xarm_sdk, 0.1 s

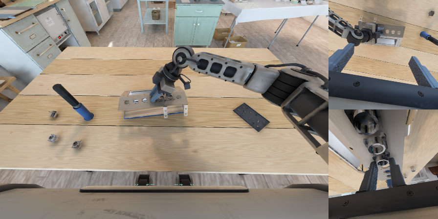R 443 51 128, -8 55 -83, -99 -13 1, 24. L 400 52 528, 0 0 -100, 0 100 0, 110. Base. Head 0 55. Camera 112 0 501, 57 0 -82, 0 -100 0
right.set_servo_cartesian([442.8, 50.9, 128.0, 179.2, 33.6, -83.1])
right.set_gripper_position(184)
left.set_servo_cartesian([399.8, 52.3, 527.8, 180.0, -0.2, -180.0])
left.set_gripper_position(850)
base.move(0.0, 0.0, 0.0)
head.move(0.0, 55.0)

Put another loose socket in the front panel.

right.set_servo_cartesian([442.8, 50.9, 125.9, 179.2, 33.5, -83.1])
right.set_gripper_position(3)
left.set_servo_cartesian([399.9, 52.2, 527.9, 179.9, -0.2, -180.0])
